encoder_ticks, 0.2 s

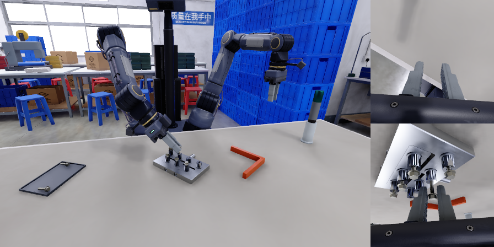R joints -22 25 -19 104 38 47 83, 480 -57 60, 18 63 -75, -97 26 -1, 14. L joints -24 -6 -37 93 -23 87 17, 332 401 172, 1 0 -100, 50 -86 1, 25. Torso joints 310. Base. Camera 1046 -164 369, -91 22 -36, 23 97 0
1802,2327,1834,3229,2480,2579,2995,14,1774,1975,1626,3108,1783,3040,2245,25,310,0,0,2048

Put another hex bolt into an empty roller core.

1815,2331,1841,3237,2497,2573,2972,0,1774,1975,1626,3108,1783,3040,2245,25,310,0,0,2048
